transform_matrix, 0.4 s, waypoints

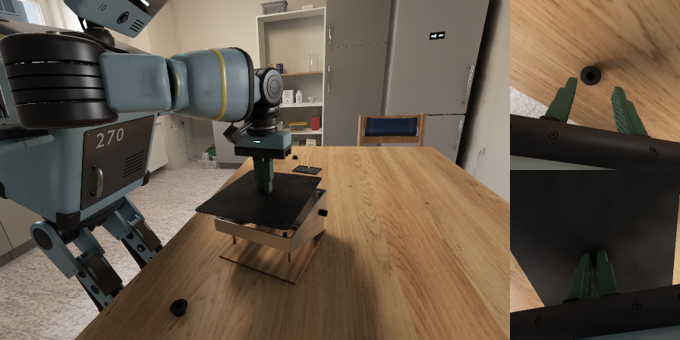R 534 -89 194, -1 -1 -100, -98 19 1, 8. L 354 481 71, 0 0 -100, 42 -91 0, 46. Base. Camera 668 -590 419, -27 90 -34, 96 27 -7
right matrix: -0.187 -0.982 -0.008 0.534 -0.982 0.187 -0.005 -0.089 0.006 0.007 -1.000 0.194; gripper: 0.008
left matrix: 0.905 0.425 0.003 0.354 0.425 -0.905 -0.003 0.481 0.001 0.004 -1.000 0.071; gripper: 0.046
base: 0.000 0.000 0.000

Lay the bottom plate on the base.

right matrix: -0.256 -0.967 -0.004 0.539 -0.967 0.256 -0.002 -0.027 0.003 0.004 -1.000 0.157; gripper: 0.000
left matrix: 0.905 0.425 0.004 0.354 0.425 -0.905 -0.004 0.481 0.002 0.005 -1.000 0.071
